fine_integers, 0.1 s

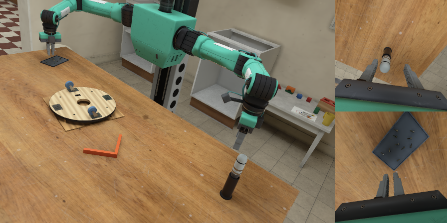R 508 -427 85, 1 1 -100, -96 29 0, 12. L 529 796 242, 0 -1 -100, -95 -33 0, 64. Base. Camera 1305 999 752, -71 -47 -52, -63 75 19
50824,-42661,8493,-18634,25187,47,1159,52949,79596,24250,25530,-18192,159,6374,0,0,0

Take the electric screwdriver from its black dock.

49483,-46658,6631,-18543,25332,90,1159,53437,82928,24005,25673,-18126,18,6874,-19,-7,3
